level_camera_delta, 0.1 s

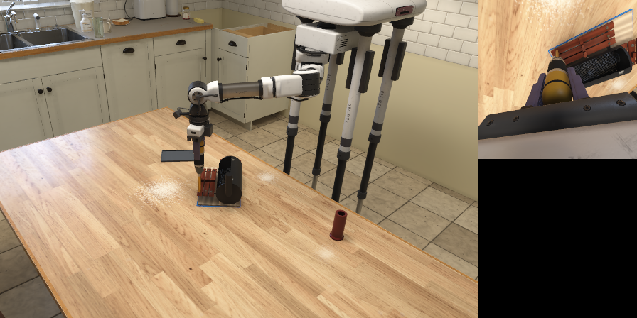R -114 686 1226, 1 100 0, 22 0 97, 36. Base. Camera 891, 2 50 87, 100 -4 0

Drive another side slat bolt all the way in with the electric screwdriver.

R500502500500500501464 B500500500
